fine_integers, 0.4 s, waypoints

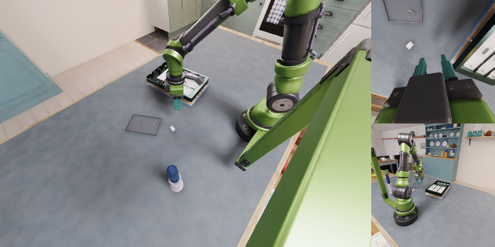R 316 177 93, -1 2 -100, 70 -71 -2, 39. Camera 27 448 533, 36 -41 -84, -75 -67 0
31574,17698,9272,-28928,-11808,0,3949

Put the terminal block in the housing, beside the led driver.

28705,24249,7418,-25376,-18531,-11,3949
